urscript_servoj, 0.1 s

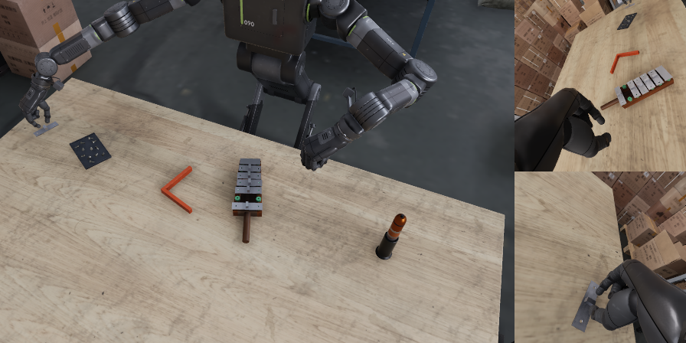R joints 50 55 -47 26 88 -38 -23, 508 -686 33, 0 0 -100, 94 -34 0, 9, tips 15 30 124, 15 64 125, 6 44 74, -10 40 66, -21 39 60. L joints 55 63 -39 92 98 -79 -39, 474 331 248, -1 0 -100, -50 86 0, 6, tips 15 -31 124, 15 -63 126, 7 -43 74, -10 -41 66, -22 -39 59. Torso joints 320. Base. Camera 1193 473 1083, -58 -25 -77, -40 91 1
servoj([0.8812, 0.9584, -0.8198, 0.4566, 1.5288, -0.6659, -0.4053]) # right
rq_move(231) # right
set_thumb([0.015, 0.030, 0.124]) # right
set_index([0.015, 0.064, 0.125]) # right
set_middle([0.006, 0.044, 0.074]) # right
set_ring([-0.010, 0.040, 0.066]) # right
set_little([-0.021, 0.039, 0.060]) # right
servoj([0.9547, 1.0986, -0.6781, 1.6081, 1.7064, -1.3748, -0.6774]) # left
rq_move(238) # left
set_thumb([0.015, -0.031, 0.124]) # left
set_index([0.015, -0.063, 0.126]) # left
set_middle([0.007, -0.043, 0.074]) # left
set_ring([-0.010, -0.041, 0.066]) # left
set_little([-0.022, -0.039, 0.059]) # left
set_torso([0.320])
set_base([0.000, 0.000, 0.0000])

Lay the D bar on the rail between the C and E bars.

servoj([0.8752, 0.9531, -0.8200, 0.4548, 1.5264, -0.6576, -0.3986]) # right
rq_move(230) # right
set_index([0.015, -0.062, 0.126]) # left
set_middle([0.007, -0.043, 0.073]) # left
set_little([-0.021, -0.039, 0.058]) # left
set_base([0.000, 0.000, -0.0001])
